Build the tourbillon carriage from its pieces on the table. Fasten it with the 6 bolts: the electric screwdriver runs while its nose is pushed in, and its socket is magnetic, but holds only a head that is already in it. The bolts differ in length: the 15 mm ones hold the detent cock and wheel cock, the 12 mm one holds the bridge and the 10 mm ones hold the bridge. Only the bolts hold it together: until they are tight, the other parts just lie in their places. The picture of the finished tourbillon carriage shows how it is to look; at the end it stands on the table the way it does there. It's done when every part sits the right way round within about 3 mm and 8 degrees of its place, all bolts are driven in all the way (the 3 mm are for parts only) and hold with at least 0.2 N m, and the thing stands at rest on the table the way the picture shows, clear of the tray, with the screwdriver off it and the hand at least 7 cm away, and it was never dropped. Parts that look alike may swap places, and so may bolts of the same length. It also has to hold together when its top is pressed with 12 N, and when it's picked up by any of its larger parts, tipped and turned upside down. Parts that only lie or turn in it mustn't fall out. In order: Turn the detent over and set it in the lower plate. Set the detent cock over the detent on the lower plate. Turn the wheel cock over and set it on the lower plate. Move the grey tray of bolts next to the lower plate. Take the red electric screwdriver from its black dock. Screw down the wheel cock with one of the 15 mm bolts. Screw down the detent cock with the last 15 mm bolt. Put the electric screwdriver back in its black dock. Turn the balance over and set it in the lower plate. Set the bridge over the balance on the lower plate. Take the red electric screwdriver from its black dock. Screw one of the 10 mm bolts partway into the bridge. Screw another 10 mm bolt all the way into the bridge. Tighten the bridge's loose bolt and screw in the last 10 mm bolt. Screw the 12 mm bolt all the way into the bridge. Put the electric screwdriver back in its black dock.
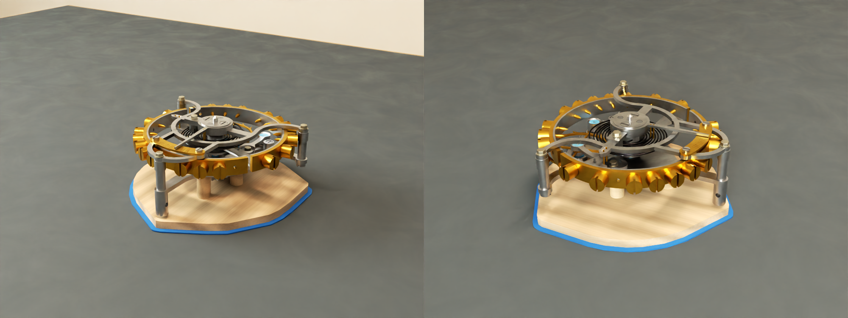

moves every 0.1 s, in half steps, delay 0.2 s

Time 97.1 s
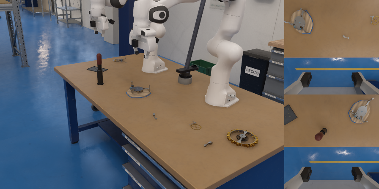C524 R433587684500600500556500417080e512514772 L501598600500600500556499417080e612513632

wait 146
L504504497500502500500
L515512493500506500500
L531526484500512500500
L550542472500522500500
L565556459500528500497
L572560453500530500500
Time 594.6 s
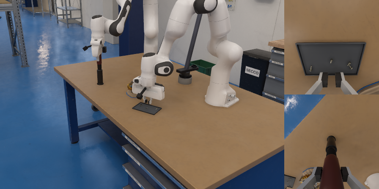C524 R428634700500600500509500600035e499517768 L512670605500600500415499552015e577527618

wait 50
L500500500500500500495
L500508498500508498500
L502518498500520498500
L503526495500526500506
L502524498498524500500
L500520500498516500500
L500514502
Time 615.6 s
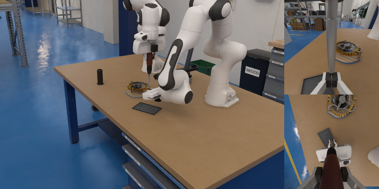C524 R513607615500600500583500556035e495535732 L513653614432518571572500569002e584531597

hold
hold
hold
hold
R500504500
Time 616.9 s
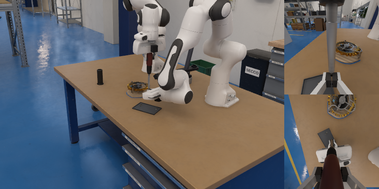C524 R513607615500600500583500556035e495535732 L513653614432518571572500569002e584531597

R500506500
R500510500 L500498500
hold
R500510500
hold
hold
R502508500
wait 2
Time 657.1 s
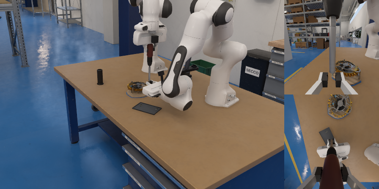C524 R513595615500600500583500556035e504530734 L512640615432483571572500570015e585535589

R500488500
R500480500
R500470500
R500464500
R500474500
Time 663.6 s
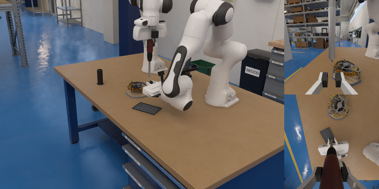C524 R512588616500600500583500556035e505529736 L513640614432484571572502569015e585535589

R450512565 L519518472426498517500
R437516576 L506518480408502520500
R434516580 L498520490404508519500
R435516582 L490516500402518519500
R437516582 L488516502404526519500
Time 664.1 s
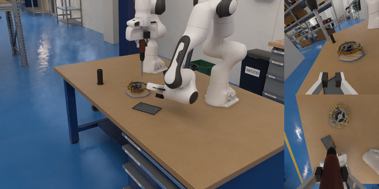C524 R499592632500600500583500556035e508520751 L517645608432519571568552551015e591525601

R435518582 L486514503407534522500
R435516584 L489516504411542524500
R437518586 L486516503415550525500
R437518586 L486514503419554524500
R437518586 L484514503423560523500
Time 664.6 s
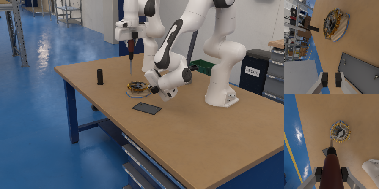C524 R482597654500600499583500556035e517515765 L514649608444559558556579473015e594520615

R435518584 L485514505427566524500
R441518581 L485514505433570523500
R445518574 L484516503437574521500
R458512555 L484516503440578518500
R472506536 L486516503444580517500
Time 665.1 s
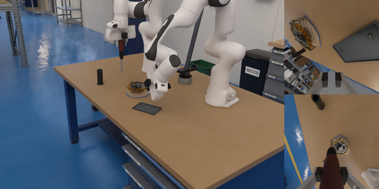C524 R466603675500600499583500556035e524513774 L511653608459581542502547412015e591520619

R487500517 L486514503448582516500
L487514505452586516500
L487514505456588513500
L487514505457590510500
L486514503461590508500
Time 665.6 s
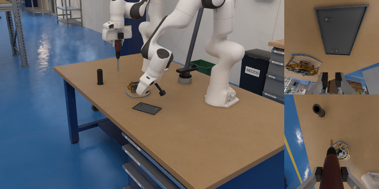C524 R463604680500600500583500556035e525513775 L507656609474592528431502427015e587522620

L486512503464590505500
L488514500467592500500
L486516501469594498500
L486518501473594497500
L486520503476594494500
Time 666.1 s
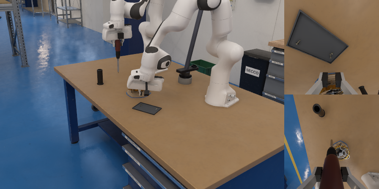C524 R463604680500600500583500556035e525513775 L504660609489598513401488506015e582524620

L486524503478590492500
L488532502482578491500
L494536501491546494500
L498536500498516498500
L500522500500502500500
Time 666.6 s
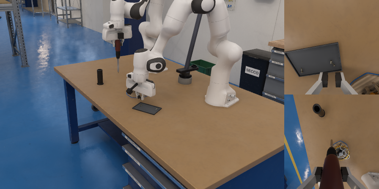C524 R463604680500600500583500556035e525513775 L501667610500600500430500571015e574529619

hold
hold
hold
hold
hold
hold
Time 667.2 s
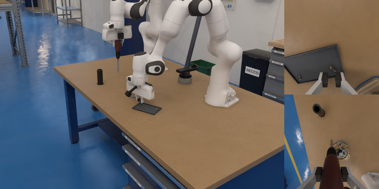C524 R463604680500600500583500556035e525513775 L501670610500600500431500572015e572531619

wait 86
L500504498500500500495
L499514496500504500500
L499524496500506500500
L502526498500506500505
L500520500498506502500
L500516500
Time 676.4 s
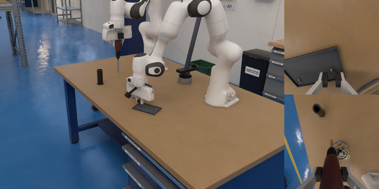C524 R463604680500600500583500556035e525513775 L501673609500600500433500574015e570533617

L500514500
L500510500
L500506500
L500504500
L500504500
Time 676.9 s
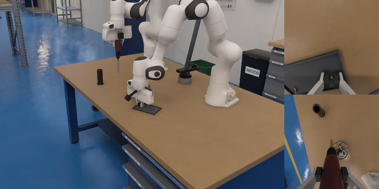C524 R463604680500600500583500556035e525513775 L501677609499600500434500575010e567535617

hold
L500502500500500500497
hold
L500500500500500500497
L500500500500500500497
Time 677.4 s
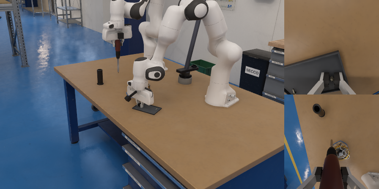C524 R463604680500600500583500556035e525513775 L501677609499600500434500575007e567535617

hold
hold
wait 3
Le510504457
hold
hold
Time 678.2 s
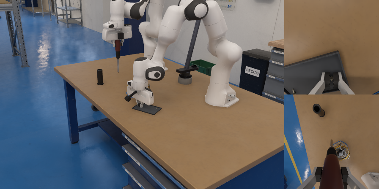C524 R463604680500600500583500556035e525513775 L501677609500600499434500576007e568536614

L500500502
R500498500 L501500496
L489498486
L476498472
L481500475
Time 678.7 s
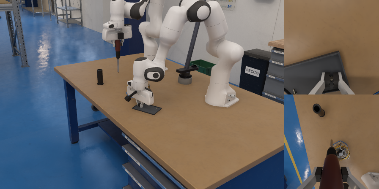C524 R463604680500600500583500556035e525513775 L500677608499600499434500575007e568536611

L492502491
hold
L500500498500500500503
hold
hold
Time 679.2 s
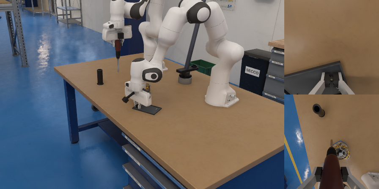C524 R463604680500600500583500556035e525513775 L497677605500600500434500575007e568537609

hold
hold
hold
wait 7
Le506504478
hold
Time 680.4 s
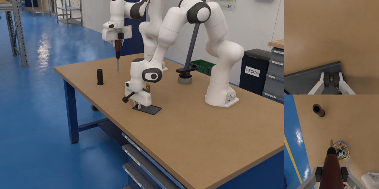C524 R463604680500600500583500556035e525513775 L497677605500600500434500575009e568537609

L502500500
L506500509
L512500510
L513498512
L513498512
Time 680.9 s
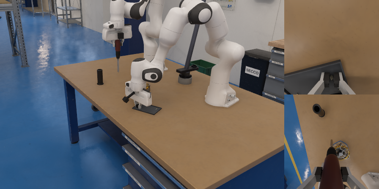C524 R463604680500600500583500556035e525513775 L499677606500600500434500575009e569537607

L512500510
L508500509
hold
hold
L502502500
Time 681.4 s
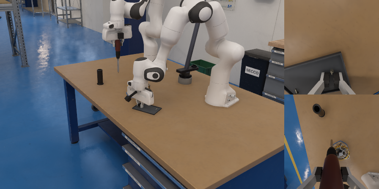C524 R463604680500600500583500556035e525513775 L501677608499600500434500575009e570536608

L502502500500500500497
hold
hold
L500502502500500500497
hold
hold
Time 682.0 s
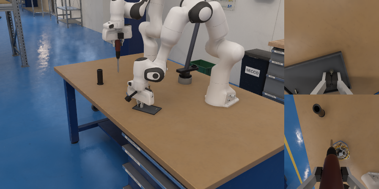C524 R463604680500600500583500556035e525513775 L501677608499600500434500575002e569536608

hold
L500500500
hold
hold
hold
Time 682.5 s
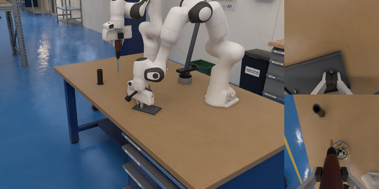C524 R463604680500600500583500556035e525513775 L501677608499600500434500575002e569536608

Le508506468
hold
hold
hold
hold
hold
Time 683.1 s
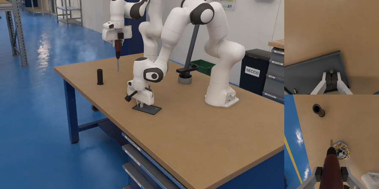C524 R463604680500600500583500556035e525513775 L501677608499600500434500575002e571537604

hold
hold
hold
hold
hold
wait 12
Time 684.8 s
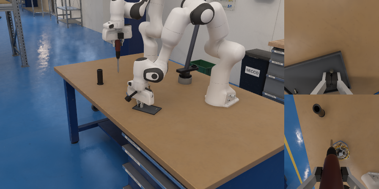C524 R463604680500600500583500556035e525513775 L501677608499600500434500575002e571537604

hold
hold
hold
hold
hold
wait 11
